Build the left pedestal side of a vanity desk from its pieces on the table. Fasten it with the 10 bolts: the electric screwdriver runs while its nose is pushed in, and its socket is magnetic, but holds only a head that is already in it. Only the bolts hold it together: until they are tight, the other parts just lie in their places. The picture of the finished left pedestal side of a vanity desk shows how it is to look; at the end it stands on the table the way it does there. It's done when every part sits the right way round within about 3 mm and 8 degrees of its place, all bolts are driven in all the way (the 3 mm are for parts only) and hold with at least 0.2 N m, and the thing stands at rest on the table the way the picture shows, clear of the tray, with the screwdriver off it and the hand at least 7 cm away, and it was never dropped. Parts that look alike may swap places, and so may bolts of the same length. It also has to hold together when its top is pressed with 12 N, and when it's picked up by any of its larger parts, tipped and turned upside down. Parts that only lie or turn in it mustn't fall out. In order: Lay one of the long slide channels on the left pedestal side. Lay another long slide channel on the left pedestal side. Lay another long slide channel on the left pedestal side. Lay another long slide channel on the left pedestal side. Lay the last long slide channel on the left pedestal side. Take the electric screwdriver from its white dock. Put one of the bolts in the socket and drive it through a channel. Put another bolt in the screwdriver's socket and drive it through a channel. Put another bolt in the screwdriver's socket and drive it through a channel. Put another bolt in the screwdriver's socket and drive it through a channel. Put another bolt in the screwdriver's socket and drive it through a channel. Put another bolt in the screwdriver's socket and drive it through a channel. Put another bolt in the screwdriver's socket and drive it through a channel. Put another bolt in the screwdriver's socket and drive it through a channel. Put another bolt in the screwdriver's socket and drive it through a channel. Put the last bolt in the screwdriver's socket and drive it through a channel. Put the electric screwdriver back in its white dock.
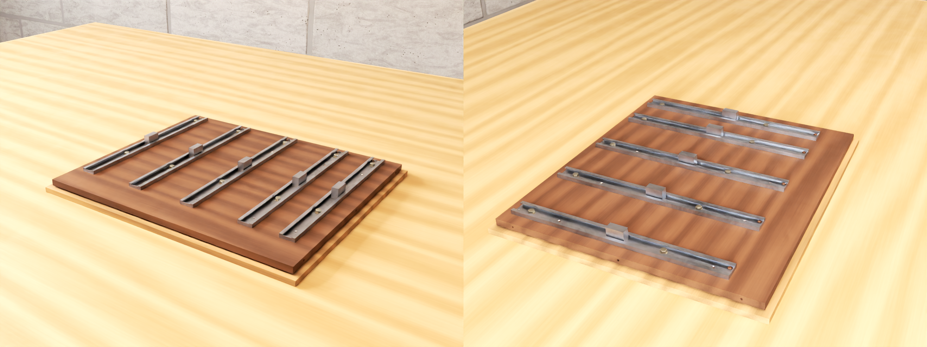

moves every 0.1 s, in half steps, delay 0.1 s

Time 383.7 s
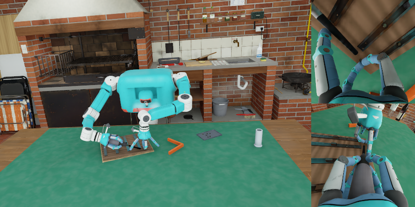C520 R434678578592539504484547413023t500483623i517500623m500519622r481500623e373654647 L470691579492600498473500596000t500505611i587500616m500494611r409500613e540630611

Rt501521487i469494478m506473484r527495484 L502508501
Rt501521487i469494478m506473484r527495484 L502502501
Rt501521487i469494478m506473484r527495484
Rt501521487i469494478m506473484r527495484
